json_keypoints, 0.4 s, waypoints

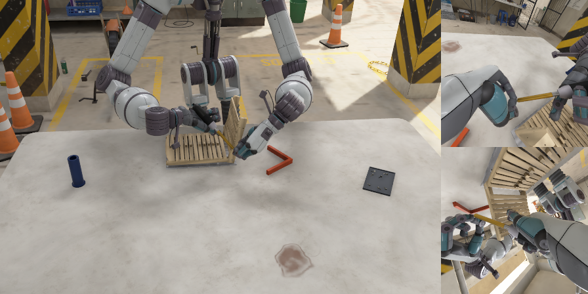R 493 -203 236, 36 89 28, -71 46 -54, 0, tips 85 117 98, 31 59 101, 7 49 87. L 566 -192 107, -59 -42 -69, -73 64 23, 0, tips 23 -51 132, 28 -65 136, 9 -55 81. Base. Camera 1711 -815 966, -75 37 -54, 44 90 0
{"right": {"points": [450.1, -309.4, 202.2, 500.2, -207.3, 241.6, 486.1, -198.2, 230.8], "thumb": [84.7, 117.4, 97.5], "index": [31.4, 59.1, 101.0], "middle": [6.6, 49.3, 87.2]}, "left": {"points": [636.3, -141.1, 189.4, 558.5, -185.6, 109.1, 573.1, -198.4, 104.4], "thumb": [23.1, -51.4, 132.3], "index": [28.2, -64.6, 136.2], "middle": [8.6, -55.0, 81.2]}, "base": [0.0, 0.0, 0.000]}

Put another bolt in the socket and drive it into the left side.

{"right": {"points": [450.4, -309.1, 202.7, 500.1, -206.9, 242.4, 486.0, -197.8, 231.5], "thumb": [83.3, 117.6, 98.3], "index": [31.5, 58.1, 96.8], "middle": [7.2, 50.9, 81.9]}, "left": {"points": [644.5, -135.2, 181.4, 566.8, -179.8, 100.9, 581.5, -192.5, 96.3], "thumb": [24.3, -52.2, 132.1], "index": [28.4, -62.1, 134.2], "middle": [8.6, -54.4, 87.8]}, "base": [0.1, 0.0, 0.000]}
